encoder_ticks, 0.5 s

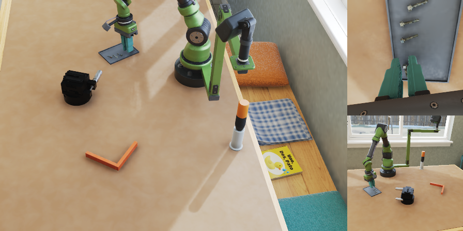R joints 20 24 -17 124 3 48 83, 264 -164 29, -7 12 -99, 60 -79 -14, 14. Camera 364 1585 1354, -13 -70 -70, -99 14 4
2272,2321,1860,3462,2081,2591,2987,14

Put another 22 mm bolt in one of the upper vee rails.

2277,2339,1867,3472,2103,2559,2984,14
